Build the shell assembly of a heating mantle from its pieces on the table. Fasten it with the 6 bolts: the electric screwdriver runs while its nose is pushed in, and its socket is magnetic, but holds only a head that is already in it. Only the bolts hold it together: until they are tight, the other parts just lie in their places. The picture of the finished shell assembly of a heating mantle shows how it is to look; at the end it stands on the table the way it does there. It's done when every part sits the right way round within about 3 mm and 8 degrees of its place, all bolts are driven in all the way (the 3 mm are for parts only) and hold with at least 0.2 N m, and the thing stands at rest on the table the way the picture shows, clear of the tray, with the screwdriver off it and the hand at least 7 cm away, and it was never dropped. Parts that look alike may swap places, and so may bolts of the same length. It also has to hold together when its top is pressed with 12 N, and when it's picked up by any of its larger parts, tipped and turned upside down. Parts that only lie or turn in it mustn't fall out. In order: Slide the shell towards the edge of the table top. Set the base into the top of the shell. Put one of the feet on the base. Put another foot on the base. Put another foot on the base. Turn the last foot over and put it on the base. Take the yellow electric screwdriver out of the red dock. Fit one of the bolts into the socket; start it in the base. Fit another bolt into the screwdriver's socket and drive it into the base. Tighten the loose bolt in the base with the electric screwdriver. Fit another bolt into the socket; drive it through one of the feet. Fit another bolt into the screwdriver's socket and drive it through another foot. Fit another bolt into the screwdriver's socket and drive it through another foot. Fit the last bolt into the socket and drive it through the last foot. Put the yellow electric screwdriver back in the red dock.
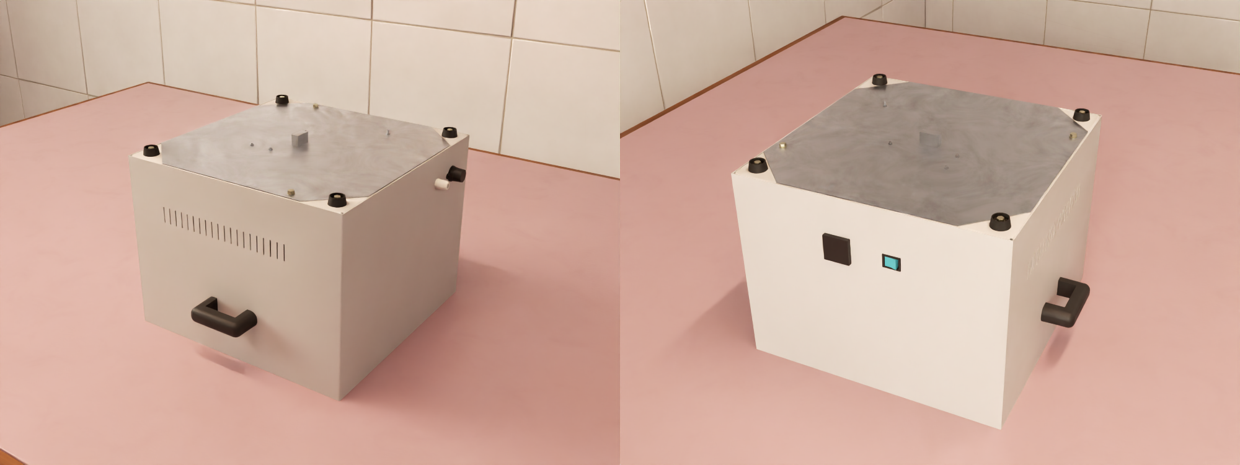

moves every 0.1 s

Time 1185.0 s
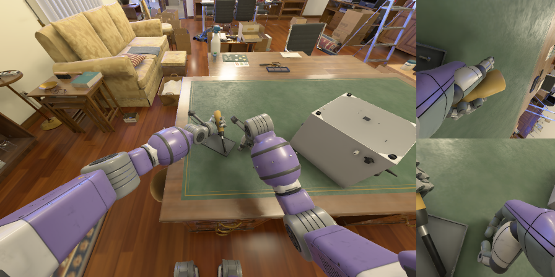C551 R537630343468594492568529568001t517535606i518559608m507543574r490540566e560598260 L524613378585480549504410456000t566405579i521468578m505473563r489473554e443577286 E498551

L499495507
L500493508
L499492510e501477517
L497494509
hold
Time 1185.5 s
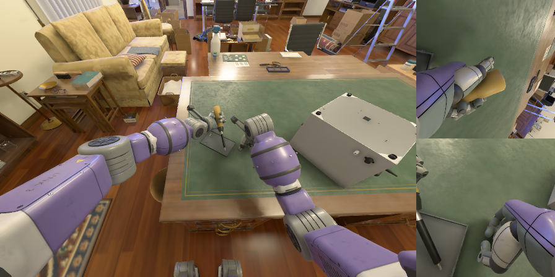C551 R537630343468594492568529568001t517535606i518559608m507543574r490540566e559598260 L523610382585480549504410456000t566405579i521468578m505473563r489473554e443569292 E498551

hold
hold
hold
hold
hold
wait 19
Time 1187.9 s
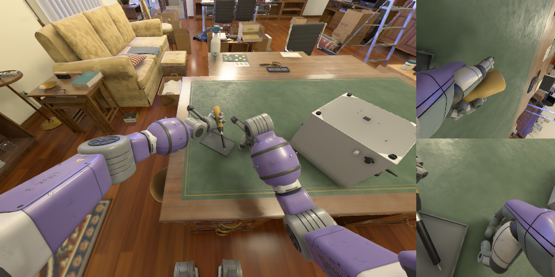C551 R537630343468594492568529568001t517535606i518559608m507543574r490540566e560598260 L523610382585480549504410456000t566405579i521468578m505473563r489473554e443568293 E498551

hold
hold
hold
hold
hold
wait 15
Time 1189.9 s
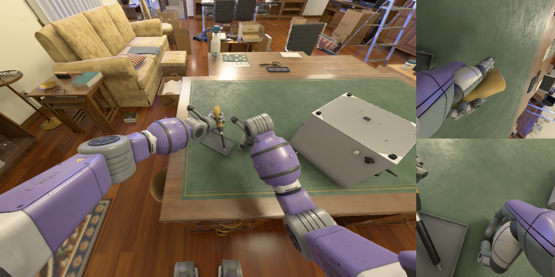C551 R537630343468594492568529568001t517535606i518559608m507543574r490540566e560598260 L523610382585480549504410456000t566405579i521468578m505473563r489473554e443568293 E498551

hold
hold
hold
hold
hold
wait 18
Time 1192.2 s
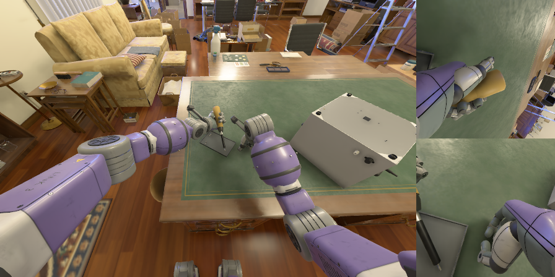C551 R537630343468594492568529568001t517535606i518559608m507543574r490540566e560598260 L523610382585480549504410456000t566405579i521468578m505473563r489473554e443568293 E498551

hold
hold
hold
hold
hold
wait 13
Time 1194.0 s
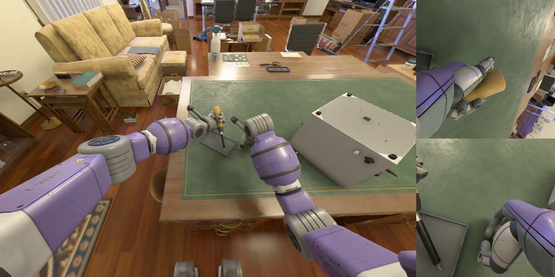C551 R537630343468594492568529568001t517535606i518559608m507543574r490540566e560598260 L523610382585480549504410456000t566405579i521468578m505473563r489473554e443568293 E498551

hold
hold
hold
hold
hold
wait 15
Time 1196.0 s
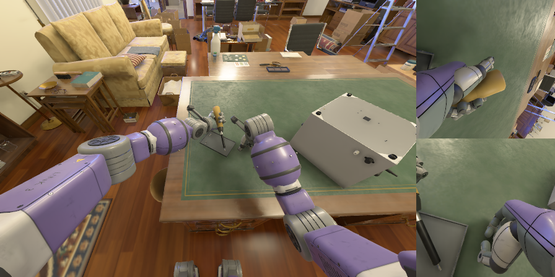C551 R537630343468594492568529568001t517535606i518559608m507543574r490540566e560598260 L523610382585480549504410456000t566405579i521468578m505473563r489473554e443568293 E498551

hold
hold
hold
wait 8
L504498500499500501500
L504493500499499503500
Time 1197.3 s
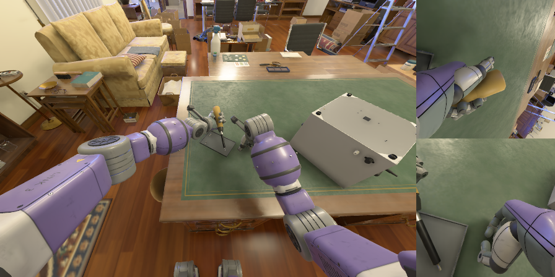C551 R537630343468594492568529568001t517535606i518559608m507543574r490540566e560598260 L523610382585480550505410456000t566405579i521468578m505473563r489473554e444569292 E498551

L500489502499498506500e504526483
L494488506498496509500
L495485506498495510500
L497484506498495509500
L499485505498496508500
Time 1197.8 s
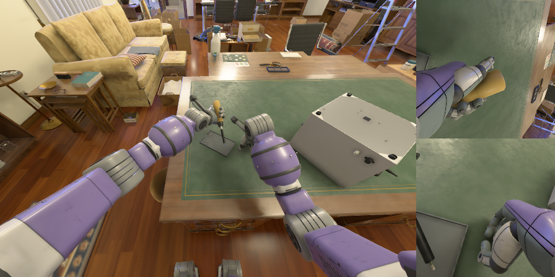C551 R537630343468594492568529568001t517535606i518559608m507543574r490540566e560598260 L522604384583494555520411459000t566405579i521468578m505473563r489473554e445576287 E498551

L501488504498497507500
L500491502499497506500
L500494501
hold
hold
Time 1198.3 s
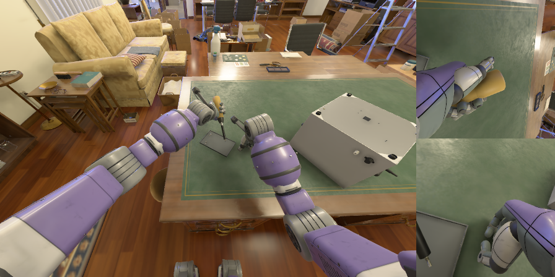C551 R537630343468594492568529568001t517535606i518559608m507543574r490540566e560598260 L522600385581501558528412461000t566405579i521468578m505473563r489473554e446575288 E498551

L500501500499500500500
hold
L500500500
hold
hold
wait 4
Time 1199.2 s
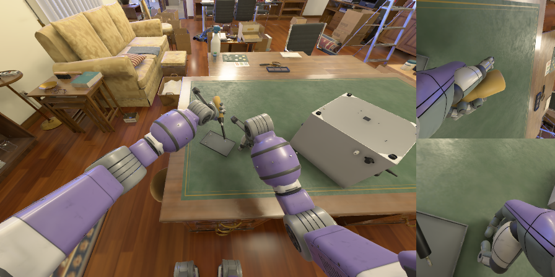C551 R537630343468594492568529568001t517535606i518559608m507543574r490540566e560598260 L522600385581501558528412462000t566405579i521468578m505473563r489473554e446575288 E498551

hold
hold
hold
hold
hold
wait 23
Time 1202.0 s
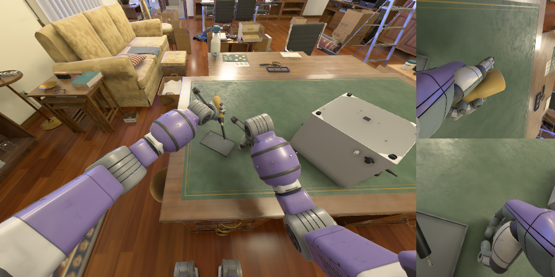C551 R537630343468594492568529568001t517535606i518559608m507543574r490540566e560598260 L522600385581501558528412462000t566405579i521468578m505473563r489473554e446575288 E498551

hold
hold
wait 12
Le506506495
Le511512491
Le514513490
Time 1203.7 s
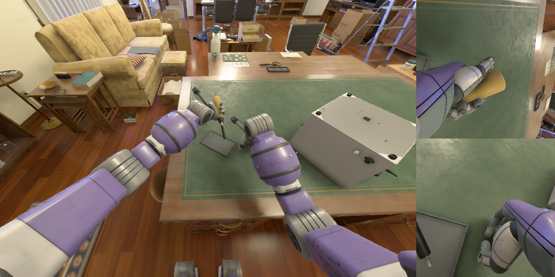C551 R537630343468594492568529568001t517535606i518559608m507543574r490540566e560598260 L522600385581501558528412462000t566405579i521468578m505473563r489473554e449578286 E498551

Le515512490
Le517510490
Le515508491
hold
hold
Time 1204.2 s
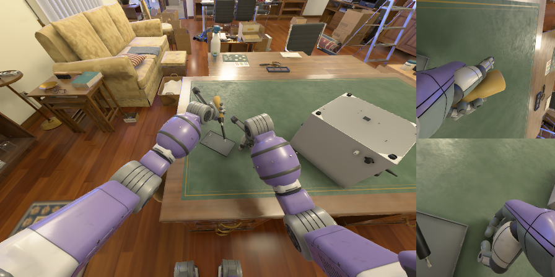C551 R537630343468594492568529568001t517535606i518559608m507543574r490540566e559598260 L522600385582501558528412462000t566405579i521468578m505473563r489473554e455582282 E498551

hold
hold
hold
hold
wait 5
R503494500501497500500 L500494500501500501500
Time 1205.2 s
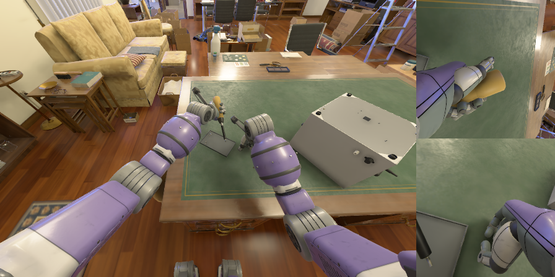C551 R537630343468594492568529568001t517535606i518559608m507543574r490540566e560598260 L522600385581501558528412462000t566405579i521468578m505473563r489473554e455582282 E498551

R507485501503493500500 L500485500503500501500
R510476502504488500500 L498475499506500502500
R510470504505484500500 L495468498509500502500
R506469507505483500500 L492464498511500503500
R500469509506482500500 L491463498512501503500
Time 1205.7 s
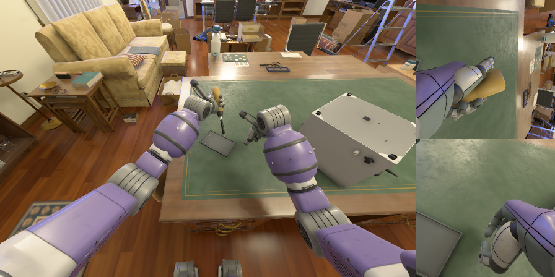C551 R541618344470595492551523583001t517535606i518559608m507543574r490540566e567596262 L520587385581495558530419451000t566405579i521468578m505473563r489473554e453584281 E498551

R495471511506481500500 L489463496513501503500e485502498
R493472513505481500500 L486465496513500503500
R491473514505482500500 L485465496513500503500
R490474515506482501500 L484464496514500502500
R489474516506482501500 L484464496514500502500e483499499
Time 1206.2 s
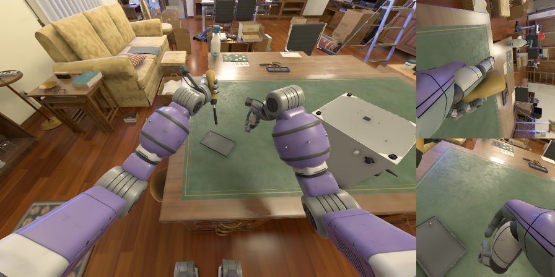C551 R538603351473596492519513597001t517535606i518559608m507543574r490540566e571590269 L513568383582485555534435432000t566405579i521468578m505473563r489473554e445585280 E498551

R489474516506482500500 L486465495514501503500
R488473515506482500500 L486466495514501503500
R488473515506482500500 L485467493515500503500
R487475515505482500500 L486470492515500503500
R485475515506482500500 L486472491515500503500
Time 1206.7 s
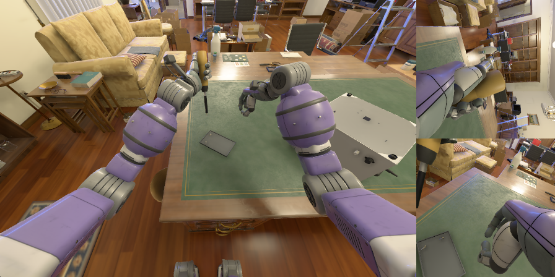C551 R532590359476597494487503599001t517535606i518559608m507543574r490540566e571582280 L505550379583476549536457417000t566405579i521469578m505473563r489473554e438584279 E498551

R482476515506482500500 L487474490515501503500e484498497
R480478515506482500500 L487477491514501503500
R476479515506482500500 L487478490515500503500
R474481515506482500500 L487479489515500503500
R471482514506482501500 L488480490514500503500
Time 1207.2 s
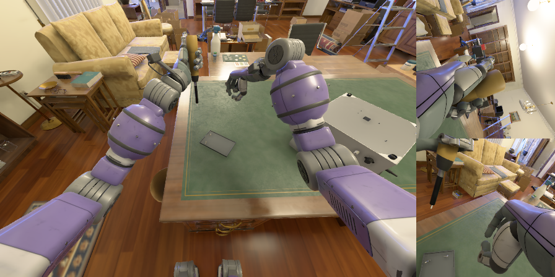C551 R520578368478598496455493589001t517535606i518559608m507543574r490540566e566572290 L498538373585468541537483409000t566405579i521469578m505473563r489473554e431584277 E498551

R469482515506482501500 L488479490514500503500
R470484513505484500500 L490482490513501503500
R475487511505486500500 L491485491511501502500
R484492506503491500500e494486508 L493491494507500501500
R493496503 L497495498
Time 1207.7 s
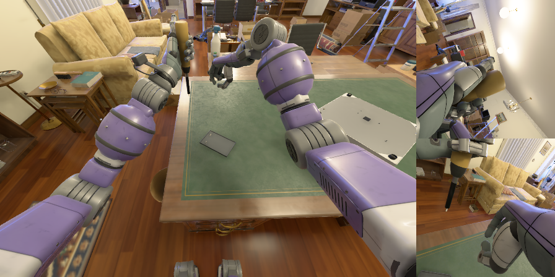C551 R507571374479598498433487573001t517535606i518559608m507543574r490540566e558562298 L493530369587463534537503407000t566405579i521469578m505473563r489473554e426584275 E498551

hold
hold
hold
L500500500
hold
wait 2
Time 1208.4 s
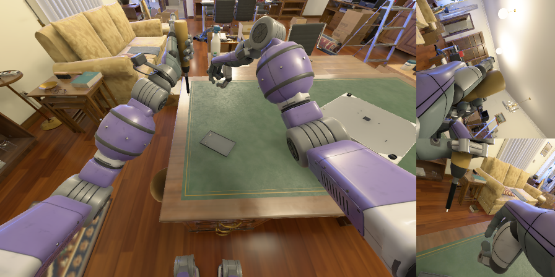C551 R507571374478598498433486573001t517535606i518559608m507543574r490540566e558561298 L493530369587463533537504407000t566405579i521469578m505473563r489473554e426584275 E498551

B500498500
B499496500
B499493500
B499490500
L501499500500500501500 B498487500
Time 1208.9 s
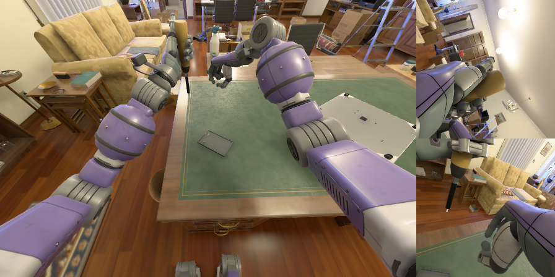C551 R507571374478598498433486573001t517535606i518559608m507543574r490540566e557561298 L493530369586463533537504407000t566405579i521469578m505473563r489473554e426584275 E498551

B498484500
B497481500
B497479500
B497476500
B497474500
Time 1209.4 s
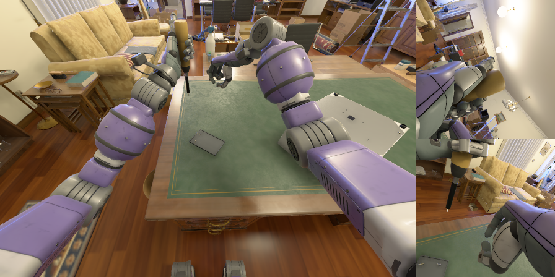C551 R507571374478598498433486573001t517535606i518559608m507543574r490540566e557561298 L493530369587463533537504407000t566405579i521469578m505473563r489473554e425584276 E498551

B496473500
B495470500
B495468500
B496466500
L501500500 B496465500
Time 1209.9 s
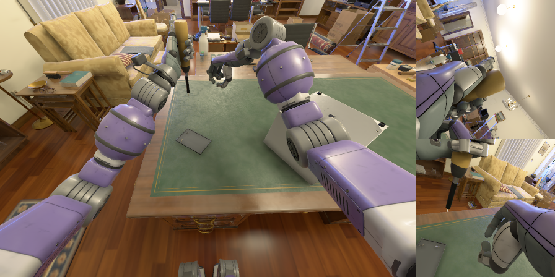C551 R507571374478598498433486573001t517535606i518559608m507543574r490540566e556561298 L493530369587463533537504407000t566405579i521469578m505473563r489473554e424584276 E498551

B495464500
B494462500
B494461500
B495460500
B495460500
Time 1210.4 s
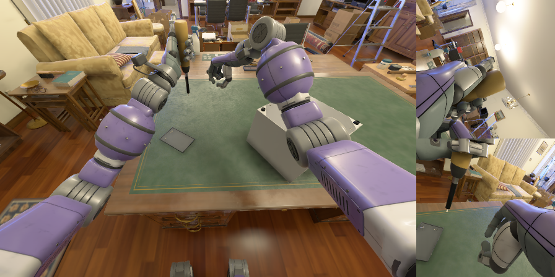C551 R507571374478598498433486573001t517535606i518559608m507543574r490540566e556561298 L493530369587463533537504407000t566405579i521469578m505473563r489473554e424584275 E498551

B494459501
B494459501
B494459500
B494459500
B495460500
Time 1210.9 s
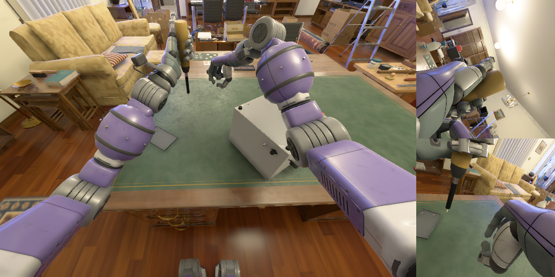C551 R507571374478598498433486573001t517535606i518559608m507543574r490540566e556561298 L493530369587463533537504407000t566405579i521469578m505473563r489473554e424584275 E498551

B495460500
B495461500
B494462500
B494463500
B495464500
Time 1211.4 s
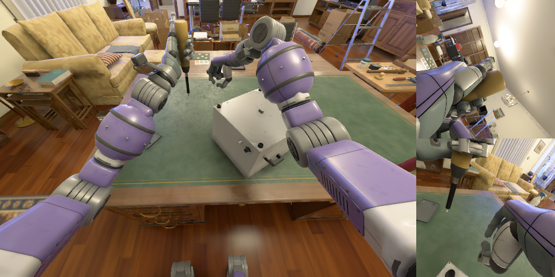C551 R507571374478598498433486573001t517535606i518559608m507543574r490540566e556561298 L493530369587463533537504407000t566405579i521469578m505473563r489473554e424584276 E498551

B496466500
B496468500
B496470500
B496472500
B496474500
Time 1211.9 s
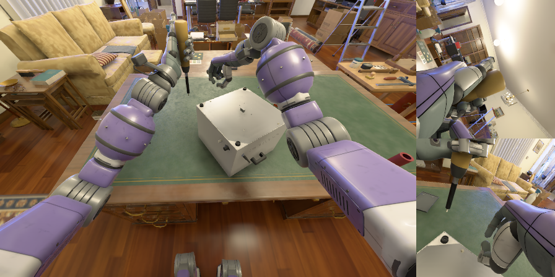C551 R507571374478598498433486573001t517535606i518559608m507543574r490540566e556561298 L493530369587463533537504407000t566405579i521469578m505473563r489473554e425584275 E498551

R500500500 B497477500
B497480500
B497482500
B498485500
B498487500
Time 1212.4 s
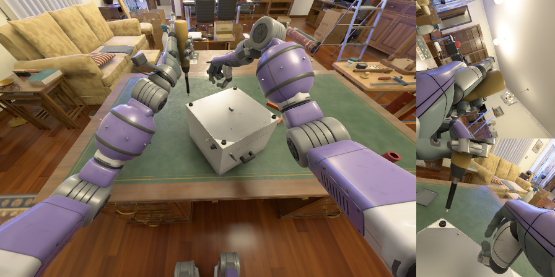C551 R507571374478598498433486573001t517535606i518559608m507543574r490540566e557561298 L493530369587463533537504407000t566405579i521469578m505473563r489473554e426584275 E498551

B499490500
B499493500
B499496500
hold
hold
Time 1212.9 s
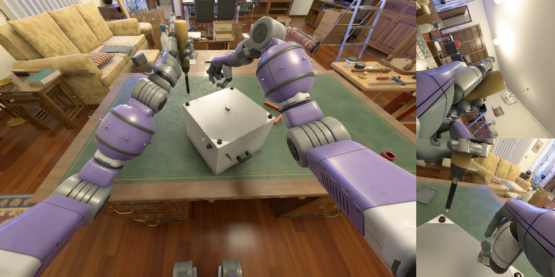C551 R507571374478598498433486573001t517535606i518559608m507543574r490540566e558561298 L493530369587463533537504407000t566405579i521469578m505473563r489473554e426584275 E498551

hold
hold
hold
hold
hold
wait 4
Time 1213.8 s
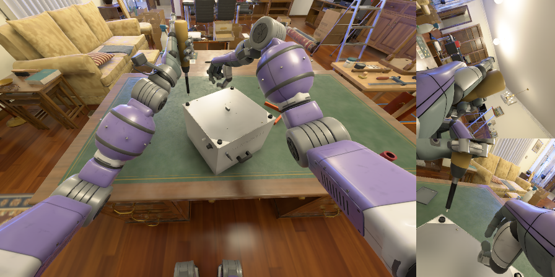C551 R507571374478598498433486573001t517535606i518559608m507543574r490540566e558561298 L493530369587463533537504407000t566405579i521469578m505473563r489473554e426584275 E498551

hold
hold
hold
E502496
E512478
E526455
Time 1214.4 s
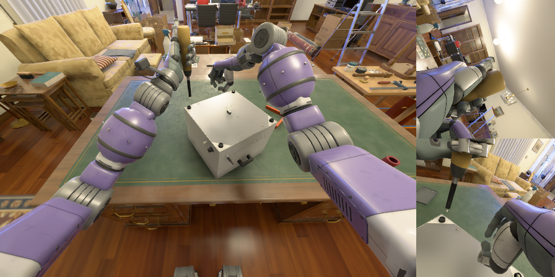C548 R510572373478598499434486574001t517535606i518559608m507543574r490540566e559562296 L496531368587463531535504407000t566405579i521469578m505473563r489473554e427585276 E500549

E536439
E532445
hold
hold
hold
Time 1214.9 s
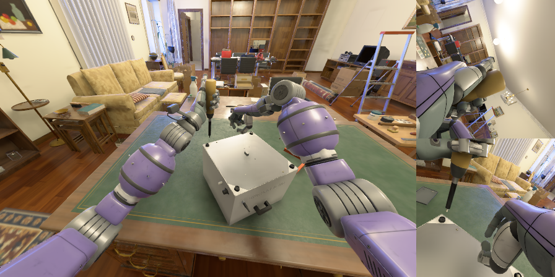C536 R528576368478598502444486582001t517535606i518559608m507543574r490540566e567566286 L513535365591463520523504403000t566405579i521469578m505473563r489473554e433589282 E507536

hold
hold
hold
hold
hold
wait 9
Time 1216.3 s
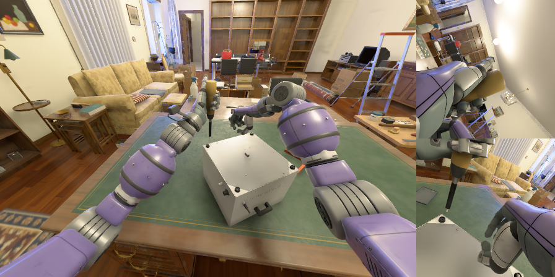C536 R528576368478598502444486582001t517535606i518559608m507543574r490540566e567566285 L514535365591463520523504403000t566405579i521469578m505473563r489473554e434589283 E507536

hold
hold
hold
hold
hold
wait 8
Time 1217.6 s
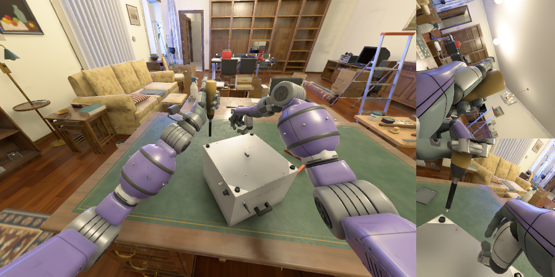C536 R528576368478598502444486582001t517535606i518559608m507543574r490540566e567566285 L514535365591463520523504403000t566405579i521469578m505473563r489473554e434589283 E507536

hold
hold
hold
hold
hold
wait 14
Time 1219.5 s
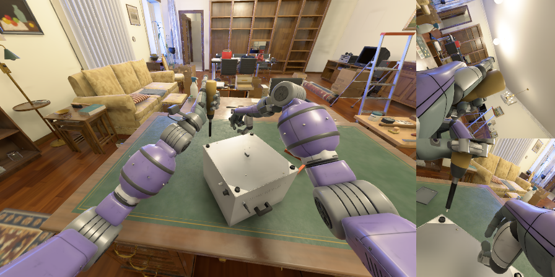C536 R528576368478598502444486582001t517535606i518559608m507543574r490540566e567566285 L514535365591463520523504403000t566405579i521469578m505473563r489473554e434589283 E507536

hold
hold
hold
hold
hold
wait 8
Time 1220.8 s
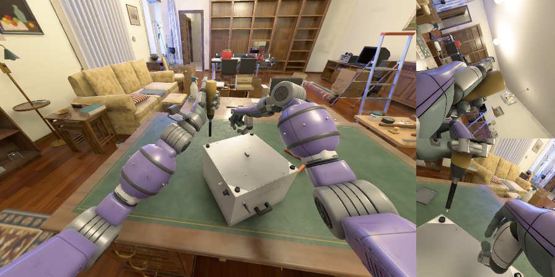C536 R528576368478598502444486582001t517535606i518559608m507543574r490540566e567566285 L514535365591463520523504403000t566405579i521469578m505473563r489473554e434589283 E507536

hold
hold
hold
hold
hold
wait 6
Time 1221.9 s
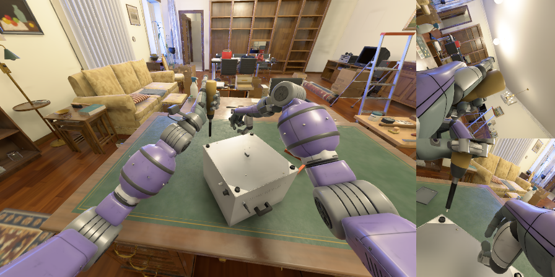C536 R528576368478598502444486582001t517535606i518559608m507543574r490540566e567566285 L514535365591463520523504403000t566405579i521469578m505473563r489473554e434589283 E507536

hold
hold
hold
hold
hold
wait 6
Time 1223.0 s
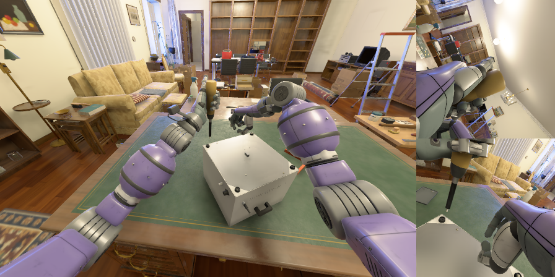C536 R528576368478598502444486582001t517535606i518559608m507543574r490540566e567566285 L514535365591463520523504403000t566405579i521469578m505473563r489473554e434589283 E507536

hold
hold
hold
hold
hold
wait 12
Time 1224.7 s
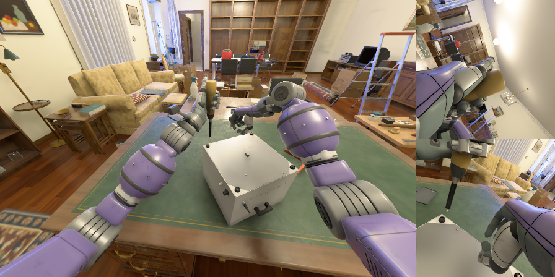C536 R528576368478598502444486582001t517535606i518559608m507543574r490540566e567566285 L514535365591463520523504403000t566405579i521469578m505473563r489473554e434589283 E507536

hold
hold
hold
hold
hold
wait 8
